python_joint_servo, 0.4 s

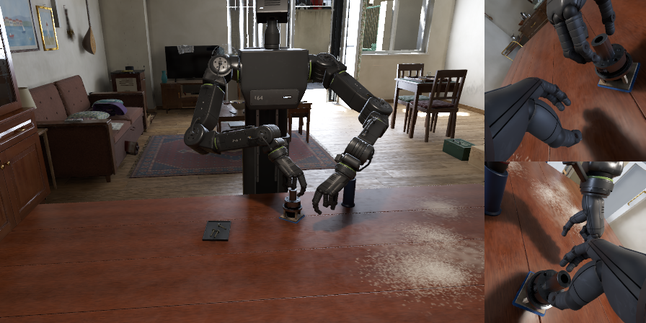R joints 34 21 -53 102 32 -69 16, 493 7 96, 0 2 -100, 75 66 1, 42, tips 12 12 104, 20 66 105, 5 66 105, -8 34 55, -18 33 50. L joints 58 29 -72 69 88 -51 -43, 580 90 71, 0 0 -100, -34 94 0, 40, tips 12 -13 104, 20 -65 105, 5 -66 105, -8 -34 56, -18 -32 50. Torso joints 749. Base. Camera 1563 -241 582, -94 7 -33, 8 100 -1
right.servo_j([0.601, 0.366, -0.919, 1.783, 0.550, -1.200, 0.276])
right.gripper.move(0.042)
right.move_thumb(0.012, 0.012, 0.104)
right.move_index(0.020, 0.066, 0.105)
right.move_middle(0.005, 0.066, 0.105)
right.move_ring(-0.008, 0.034, 0.055)
right.move_little(-0.018, 0.033, 0.050)
left.servo_j([1.007, 0.513, -1.255, 1.203, 1.538, -0.898, -0.758])
left.gripper.move(0.040)
left.move_thumb(0.012, -0.013, 0.104)
left.move_index(0.020, -0.065, 0.105)
left.move_middle(0.005, -0.066, 0.105)
left.move_ring(-0.008, -0.034, 0.056)
left.move_little(-0.018, -0.032, 0.050)
torso.move(0.749)
base.move(0.000, 0.000, 0.000)

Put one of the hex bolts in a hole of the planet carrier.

right.servo_j([0.653, 0.376, -0.903, 1.835, 0.595, -1.275, 0.298])
right.move_thumb(0.013, 0.012, 0.104)
left.move_thumb(0.013, -0.013, 0.104)
left.move_index(0.020, -0.066, 0.105)
left.move_ring(-0.008, -0.034, 0.055)
